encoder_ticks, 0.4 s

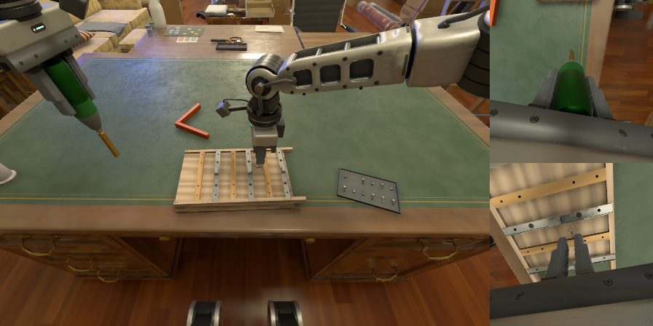R joints 98 16 -112 87 -80 71 -24, 460 -39 73, 0 0 -100, 100 4 0, 10. L joints 103 59 -81 103 -79 107 -56, 420 285 263, 0 -1 -100, -98 21 0, 38. Torso joints 348. Base. Head 0 50. Camera 117 0 457, 64 0 -77, 0 -100 0
3163,2226,768,3035,1135,2851,1770,10,3215,2721,1122,3216,1151,3268,1408,38,348,0,0,2048,2047,2617

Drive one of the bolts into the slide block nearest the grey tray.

3147,2222,760,3030,1121,2836,1773,10,3217,2721,1123,3216,1152,3270,1408,0,348,0,0,2048,2048,2617
